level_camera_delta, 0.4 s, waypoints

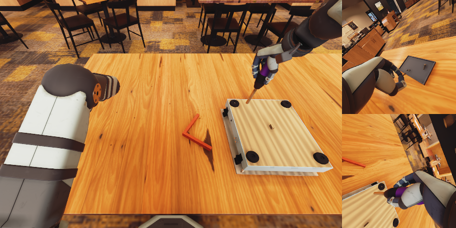R 275 281 383, 13 99 -6, -32 9 94, 25, tips 13 15 105, 18 52 106, 4 53 106, -10 46 103. L -378 502 379, -23 97 12, 65 7 76, 0, tips 15 -33 90, 16 -44 91, 6 -37 57, -8 -35 51. Base. Head 0 50. Camera 557, 0 77 64, 100 0 0

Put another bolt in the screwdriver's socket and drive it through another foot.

R491492509499504508485t500521495i499487496m500492497r500500500 L550485506514530510500t500498499i501503499m500500500r500500500 B500500500
